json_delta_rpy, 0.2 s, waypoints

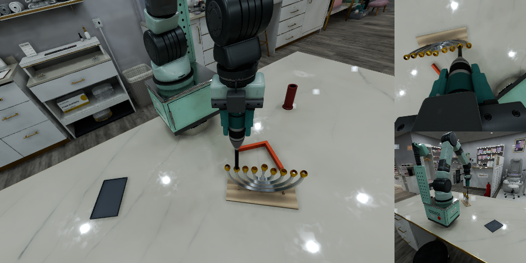R 407 -56 1045, 1 -1 -100, -68 -73 0, 37. Camera 637 -253 1330, -67 29 -68, 51 84 -15

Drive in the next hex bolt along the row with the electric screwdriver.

{"arm": {"position": {"x": -1.4, "y": 0.9, "z": -1.2}, "rotation": {"roll": 0.3, "pitch": 0.7, "yaw": 0.3}, "grip": 0.22}}
